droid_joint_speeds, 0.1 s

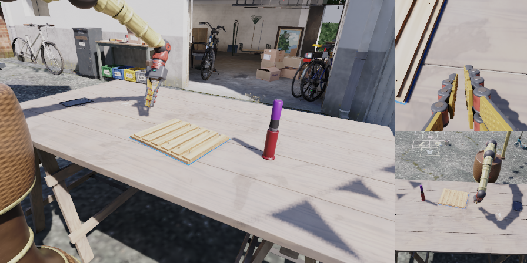R joints 13 65 16 43 -10 84 -18, 674 -203 80, -49 -6 -87, -13 99 1, 10. Torso joints 265. Base. Camera -214 -897 437, 82 40 -41, 45 -89 4

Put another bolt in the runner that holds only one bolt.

[-0.08, -0.31, 0.21, 0.29, 0.55, -0.32, 0.83, 0.92, 0.000, 0.000, 0.000, 0.00]
